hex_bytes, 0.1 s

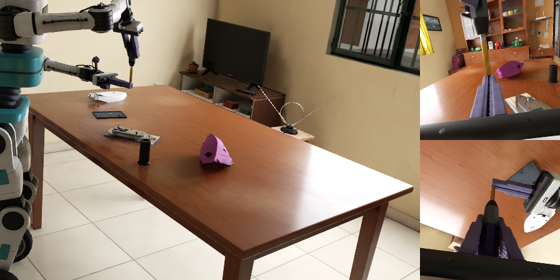R -300 396 2242, 19 89 42, -91 0 41, 29. L -309 540 2236, 88 1 -48, -48 0 -88, 2. Base. Camera 726, 4 32 95, 99 -12 0

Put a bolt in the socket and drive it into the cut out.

800800800800800800D9F8168008008037FD80EFFF800800800
